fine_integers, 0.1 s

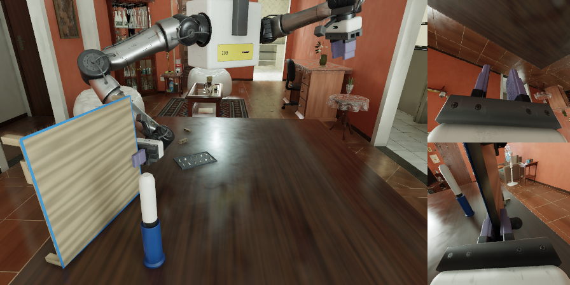R 328 -591 122, 59 -81 0, -81 -59 0, 10. L 558 42 407, 7 25 -97, -96 29 0, 34. Base. Camera 1018 -805 466, -74 55 -39, 59 81 1
32765,-59096,12152,16568,-8431,16596,969,55831,4177,40738,-17375,23531,2277,3395,0,0,0

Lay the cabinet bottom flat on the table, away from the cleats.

30571,-57135,12277,16635,-8405,16633,0,55853,4185,40763,-17359,23509,2270,3395,9,0,-3
